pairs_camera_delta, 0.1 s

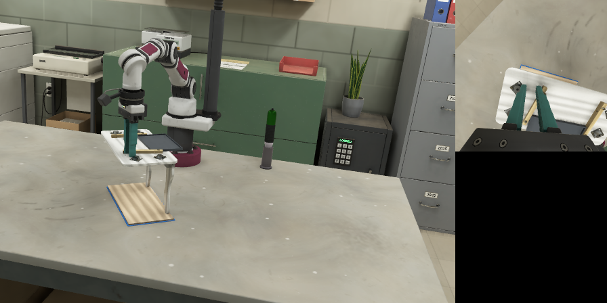R -270 -2 1379, -9 94 32, -59 -31 75, 20. Camera 669, 9 -94 -32

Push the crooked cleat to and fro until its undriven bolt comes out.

position x=-1 y=+0 z=+0 rotation rx=+0.0 ry=-0.2 rz=+0.2 grip=+8
